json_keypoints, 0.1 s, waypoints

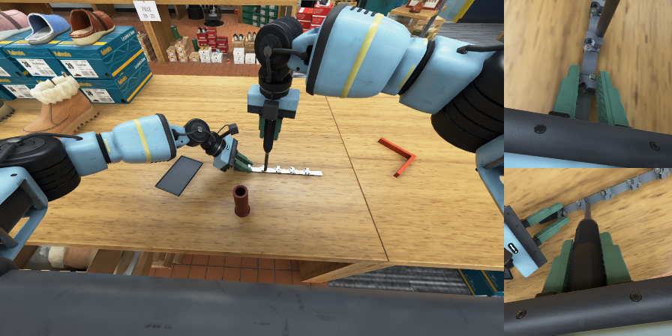R 565 -26 939, -2 1 -100, -17 -99 0, 27. L 570 34 782, -3 -74 -68, -100 4 0, 19. Base. Camera 203 4 1259, 60 3 -80, 5 -100 0
{"right": {"points": [567.4, -26.8, 1059.2, 568.7, -2.7, 939.3, 560.6, -49.3, 939.2]}, "left": {"points": [573.4, 122.9, 863.0, 550.7, 35.1, 782.0, 590.0, 33.7, 782.1]}, "base": [0.0, 0.0, 0.000]}

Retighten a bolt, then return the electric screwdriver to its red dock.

{"right": {"points": [566.9, -27.4, 1055.2, 566.4, -17.2, 935.3, 563.0, -36.9, 935.3]}, "left": {"points": [572.5, 122.7, 864.0, 559.5, 34.7, 782.9, 579.9, 34.0, 782.9]}, "base": [0.0, 0.2, 0.000]}
